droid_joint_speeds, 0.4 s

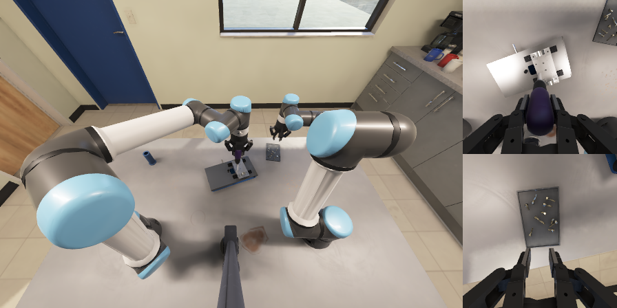R joints -3 15 109 124 90 12, 603 -315 872, -1 1 -100, 26 96 1, 30. L joints 41 10 95 106 90 41, 389 -43 998, 0 0 -100, 0 -100 0, 34. Camera -86 -1 1616, 60 -1 -80, -1 -100 0

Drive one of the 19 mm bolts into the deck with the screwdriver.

[0.00, 0.00, 0.00, 0.00, 0.00, 0.00, 0.65, 0.00, 0.00, 0.00, 0.00, 0.00, 0.00, 0.71]
